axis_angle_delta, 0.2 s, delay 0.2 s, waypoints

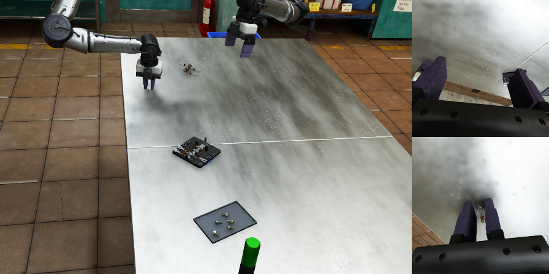R 254 -56 18, -10 2 -99, 25 97 0, 16. L 385 248 235, 5 -14 -99, 95 31 0, 94. Base. Camera 1774 -197 867, -79 21 -58, 19 98 9

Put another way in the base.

right position: 0.0 0.0 0.2; rotation: -0.02 0.11 -0.99 0.5; gripper: 0.0
left position: 0.0 0.0 0.0; rotation: 0.13 -0.51 0.85 0.5
base: 0.1 0.0 0.0
